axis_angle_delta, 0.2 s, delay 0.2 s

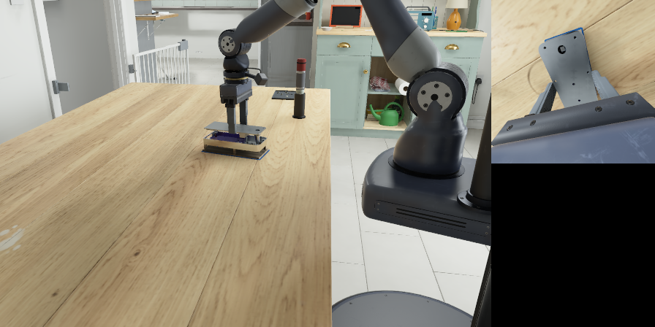R 554 -1 78, -3 0 -100, -11 99 0, 69. Base. Camera -5 991 429, 44 -81 -38, -88 -47 0

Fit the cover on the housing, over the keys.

position: 0.0 0.0 -0.3; rotation: -0.61 -0.12 0.79 0.1; gripper: 5.9
